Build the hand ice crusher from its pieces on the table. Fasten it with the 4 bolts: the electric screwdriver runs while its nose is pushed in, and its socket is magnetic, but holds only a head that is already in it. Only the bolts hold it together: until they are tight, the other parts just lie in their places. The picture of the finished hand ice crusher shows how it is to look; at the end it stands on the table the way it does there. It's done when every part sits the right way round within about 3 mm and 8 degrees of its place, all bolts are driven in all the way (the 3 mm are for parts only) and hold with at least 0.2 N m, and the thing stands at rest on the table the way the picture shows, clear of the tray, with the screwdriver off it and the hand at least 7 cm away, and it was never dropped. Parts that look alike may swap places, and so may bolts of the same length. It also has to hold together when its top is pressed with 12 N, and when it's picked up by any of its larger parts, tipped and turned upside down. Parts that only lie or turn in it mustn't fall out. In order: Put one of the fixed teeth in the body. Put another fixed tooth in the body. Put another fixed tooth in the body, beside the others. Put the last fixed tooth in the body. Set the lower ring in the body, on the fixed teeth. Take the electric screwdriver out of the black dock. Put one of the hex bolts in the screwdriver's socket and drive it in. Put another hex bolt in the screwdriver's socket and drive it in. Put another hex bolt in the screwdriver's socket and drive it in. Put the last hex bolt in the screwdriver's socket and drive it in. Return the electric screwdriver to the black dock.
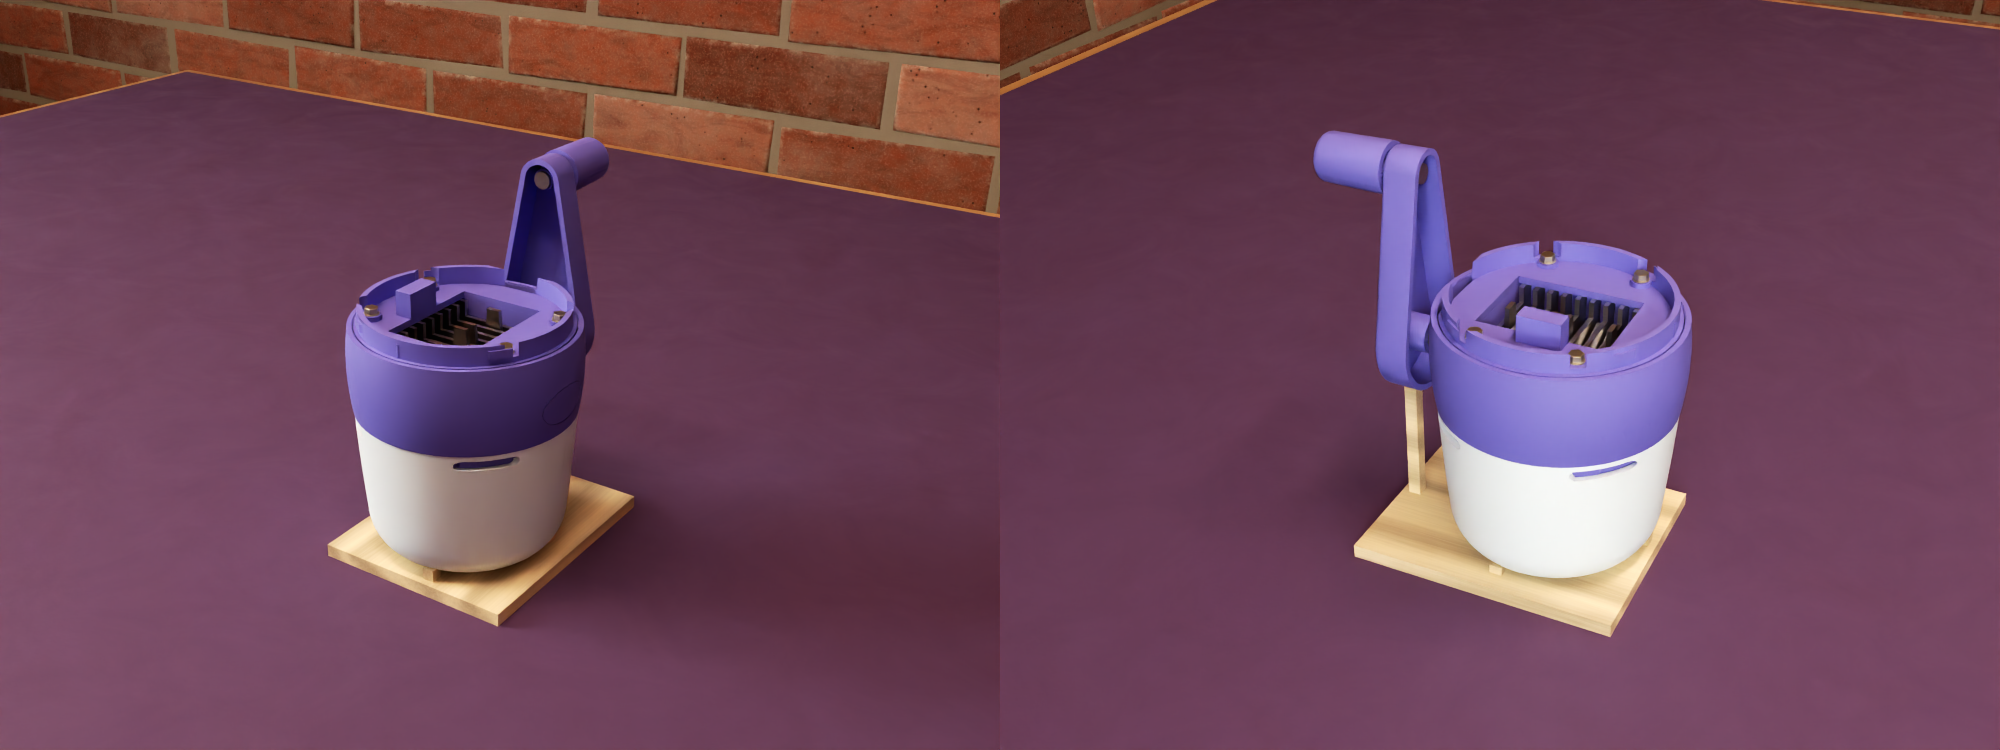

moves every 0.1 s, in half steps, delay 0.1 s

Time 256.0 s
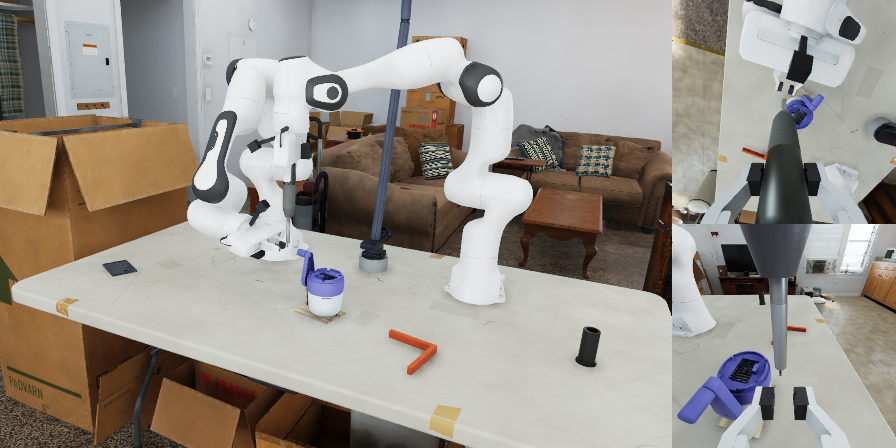C517 R471617577589518458458500409016e446511667 L480572577499600500516500599033e593507613

L579522526
R504498507501500501490 L583528530500500497500
R514498520503498506500 L583530533
R525496537504494510500 L580530530e553496566
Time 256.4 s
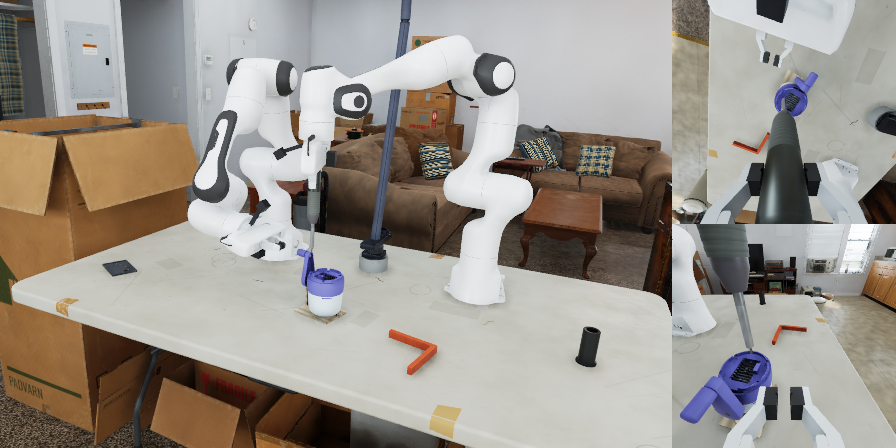C517 R472617579589520459458501409002e447510669 L495577582499600500516500599033e604503629

R539494557506490514500 L575530530
R546494567505488517500 L562532526
R549498564505488517500 L542536520
R546508550507490513500 L524536510
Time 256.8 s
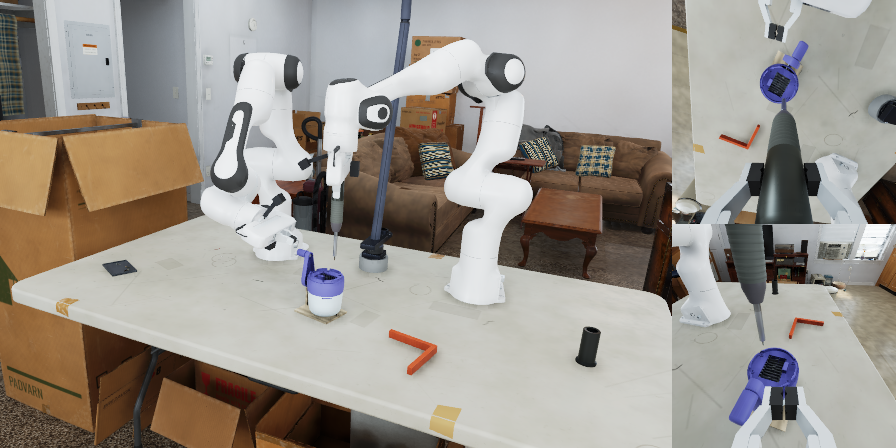C517 R481616591589531466465500406002e451505680 L508585588499600500516500599033e613503639

R544518527504492507500 L511532503
R540526509501494504500 L504522501
R531526497 L500510500499500499500
R520518495 L500500500
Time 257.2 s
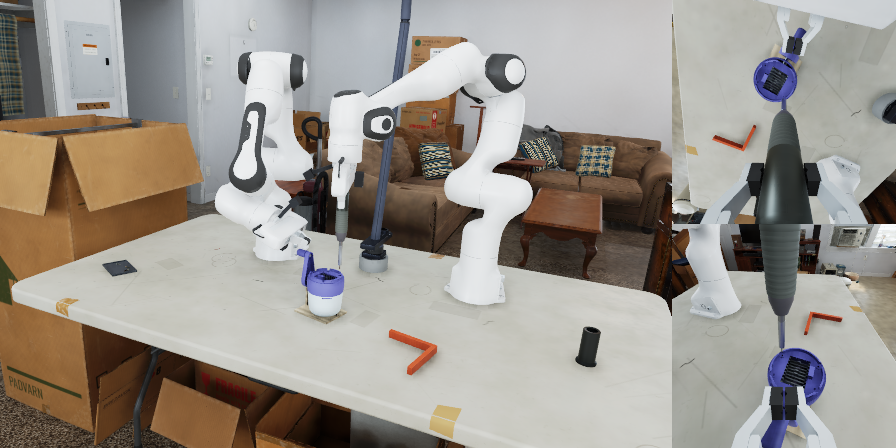C517 R489620595589534471469500405002e453506679 L510590588500600499516501599033e613503639

hold
R501502499
hold
hold
